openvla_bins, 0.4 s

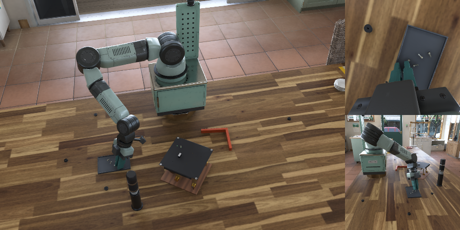R -241 225 1488, -25 82 52, -61 -55 57, 10. Camera 1213, -3 -71 -70

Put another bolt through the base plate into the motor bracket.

129 127 128 128 128 128 1
